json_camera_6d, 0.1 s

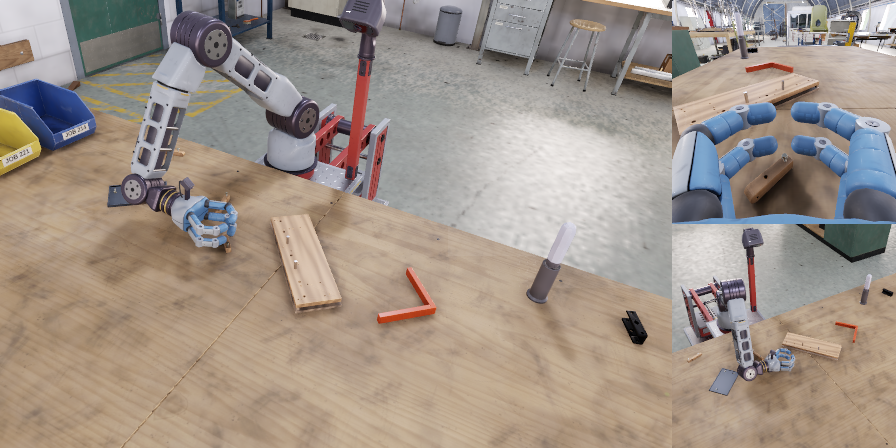R -243 18 1121, 89 41 -21, -42 50 -76, 12, tips 18 -14 131, 18 14 131, -18 15 131, -18 -15 131. Base. Camera 764, 9 -80 -59
{"arm": {"position": [-0.243, 0.018, 1.121], "rotation": [0.206, -0.761, -0.615, -0.417, 0.500, -0.759], "gripper": 0.012, "thumb": [0.018, -0.014, 0.131], "index": [0.018, 0.014, 0.131], "middle": [-0.018, 0.015, 0.131], "ring": [-0.018, -0.015, 0.131]}, "base": [0.000, 0.000, 0.000]}

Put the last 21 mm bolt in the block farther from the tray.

{"arm": {"position": [-0.242, 0.014, 1.119], "rotation": [0.204, -0.761, -0.616, -0.417, 0.501, -0.758], "gripper": 0.012, "thumb": [0.018, -0.014, 0.131], "index": [0.018, 0.014, 0.131], "middle": [-0.018, 0.014, 0.131], "ring": [-0.018, -0.014, 0.131]}, "base": [0.000, 0.000, 0.000]}
